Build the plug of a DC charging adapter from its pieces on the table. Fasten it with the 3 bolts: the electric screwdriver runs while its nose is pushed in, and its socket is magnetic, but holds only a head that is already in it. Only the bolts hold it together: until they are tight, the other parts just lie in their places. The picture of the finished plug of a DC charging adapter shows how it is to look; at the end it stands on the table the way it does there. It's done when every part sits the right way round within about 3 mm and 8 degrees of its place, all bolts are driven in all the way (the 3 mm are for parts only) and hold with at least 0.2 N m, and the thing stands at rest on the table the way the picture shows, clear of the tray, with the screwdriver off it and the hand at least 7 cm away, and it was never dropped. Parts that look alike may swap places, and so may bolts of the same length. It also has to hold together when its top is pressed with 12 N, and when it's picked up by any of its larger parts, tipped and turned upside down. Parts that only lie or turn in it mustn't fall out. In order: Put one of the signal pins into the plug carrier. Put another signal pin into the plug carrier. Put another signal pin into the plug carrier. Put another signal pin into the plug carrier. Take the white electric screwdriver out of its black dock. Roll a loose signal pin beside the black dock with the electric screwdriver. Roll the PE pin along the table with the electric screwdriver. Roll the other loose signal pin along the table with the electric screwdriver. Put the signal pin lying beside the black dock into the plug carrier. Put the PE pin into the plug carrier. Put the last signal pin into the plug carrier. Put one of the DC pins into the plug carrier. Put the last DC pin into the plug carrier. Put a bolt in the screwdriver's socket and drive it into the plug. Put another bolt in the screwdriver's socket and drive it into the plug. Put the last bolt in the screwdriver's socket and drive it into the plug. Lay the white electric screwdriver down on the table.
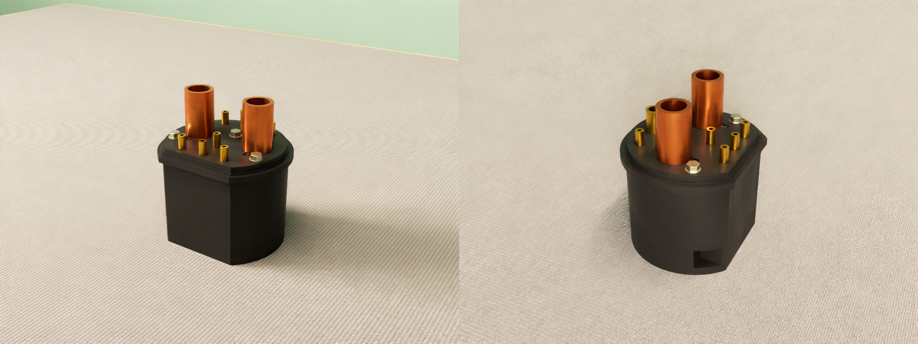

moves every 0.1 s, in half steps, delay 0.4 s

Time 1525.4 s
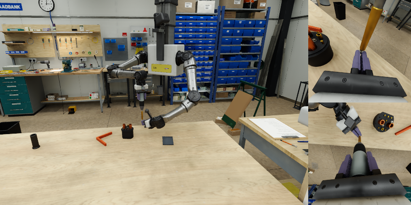C519 R471602581499600499408499461037e410556634 L472651579431531565568498573003e571601580

L500500500
hold
R500498500
R501502497
hold
R500502500
R500502500
hold
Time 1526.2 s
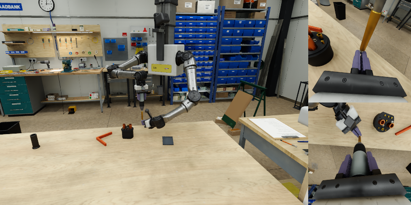C519 R471603581499600499408498461037e410556634 L472651579431531565568498573003e571600580

hold
hold
hold
hold
hold
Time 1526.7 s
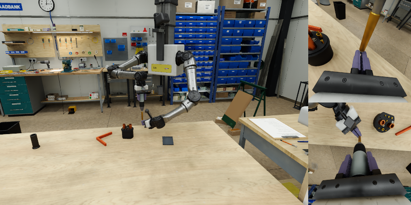C519 R471604581499600499408498461037e410556634 L472651579431532565568498573003e571600580

R500500500500506500500
R500500500500512500500
R500500500500518500500
R500500500500520500500
R500500500500522500500
R498500501500524500500
R498500501500524500500
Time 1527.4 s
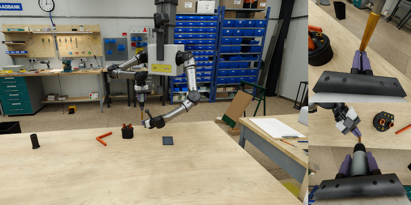C519 R471603581498600499406498465037e410556634 L472651579431531565568498573003e571600580

R497500499500524500500
R499500498500524500500
R500500500502522499500
R500500500500516500500
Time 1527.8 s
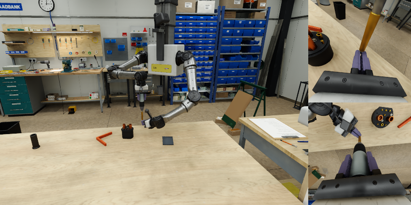C519 R471603581498600499402498481037e410557635 L472651579431531565568498573003e571600580

R500500500500510500500
hold
R500500500501502502500
hold
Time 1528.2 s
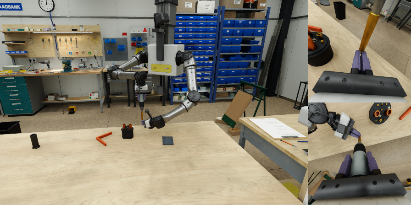C519 R471603581499600500400499499037e410558635 L472651579431531565568498573003e571600580

hold
hold
hold
R498500501502502499500
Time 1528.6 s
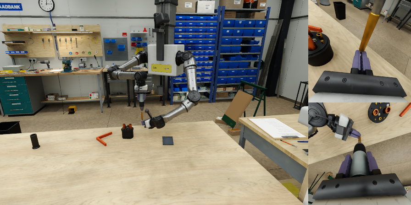C519 R471603581498600499400498504037e410559635 L472651579431531565568498573003e571600580

R497500499502508499500
R499500498500514500500
R500498500501518502500
R500498500501522502500
R500500500500522500500
R500500500500524500500
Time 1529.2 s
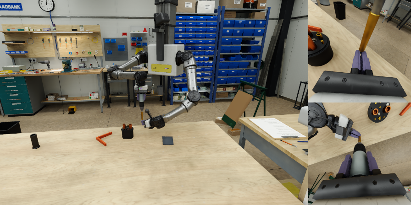C519 R471603581499600500400499506037e410559635 L472651579431531565568498573003e571600580

R500500500501524502500
R500498500503522501500
R500496500502522499500e499496498
R498496501500520500500
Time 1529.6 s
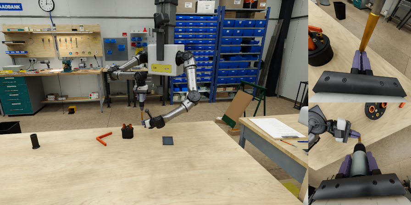C519 R471603581499600500402499521037e410560635 L472651579431531565568498573003e571600580

R498496501501516502500
R500496500503510501500
hold
hold
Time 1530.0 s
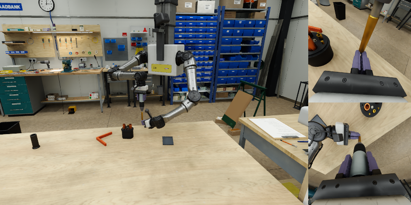C519 R472604581499600500408499538037e411561635 L472651579431531565568498573003e571601580

R500498500500500500500
hold
hold
L500500500500500500514
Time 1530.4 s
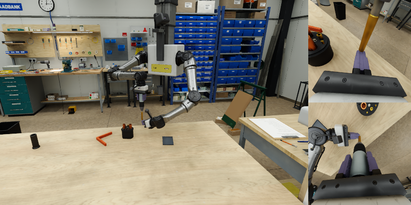C519 R472604581499600501411498545037e411561635 L472651579431531565568498573000e571601580

R499500498 L498500501500500500512
R499502498
hold
hold
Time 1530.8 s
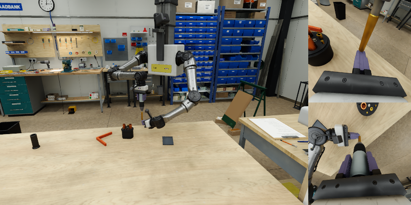C519 R472604581499600501411498546037e411561635 L472651579431531565568498573000e571601580

hold
hold
hold
hold
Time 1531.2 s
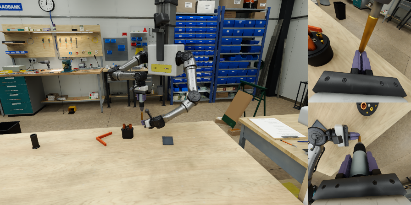C519 R471604581498600501411498546037e411561635 L472651579431531565568498573007e571601580

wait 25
R500496500
R500488500
R499476498
R489464485
R476460470500498500500 L499500498500498500520
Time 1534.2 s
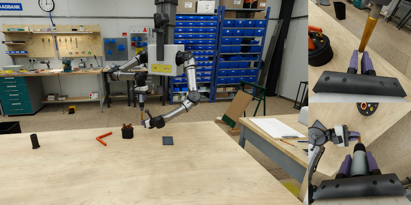C519 R471604581499600501411498545037e411561635 L472651579431531565568498573012e571601580

R462472448500494500500 L496496497500494500500
R452488431500492500500 L491492496500488500500
R445496423498492501500 L484488493501478502500
R442500425498494501500 L479482491501470502500
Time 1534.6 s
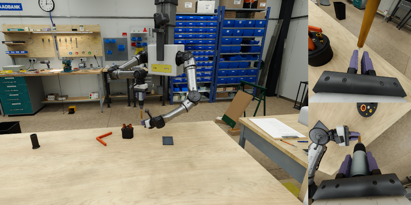C519 R470599579499600501411498545037e410559635 L472651579431531565568498573012e571601580

R448504435498494501500 L476478490501466502500
R461508446 L476478490502464503500
R477516467500496500500 L475478489500462504500
R492520486500498500500 L474478490499462503500
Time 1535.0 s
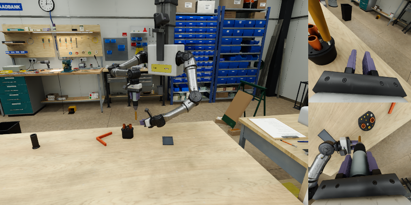C519 R459597564499600501409498540037e412554632 L470649578423531556559498581024e574601581

R499516498 L474478490499462503500
L475480489502462503500
L477480488502462503500
L474482487499462503500
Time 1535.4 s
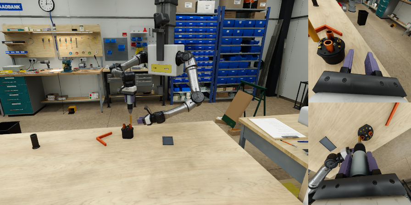C519 R452600555499600501407499537037e416553628 L464644576410529534535499594032e579603583

L474484487499462503500
L475486489499464503500e473476472
L479490487499464503500
L480494488499462503500
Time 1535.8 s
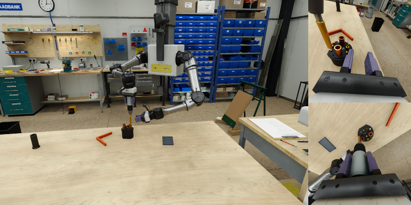C519 R452601555499600501407498538037e417554628 L459640574404527507507498600032e580602583

L480496488498462501500
L478496489498462501500
L480498488499462503500
L481502490499462503500
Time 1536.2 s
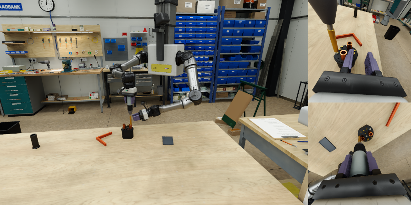C519 R452601555499600501407498538037e417554628 L454638572405524480479498598032e574598577

L481506490497462502500
L482506489497462502500
L482508492499462503500
L482510492499462503500
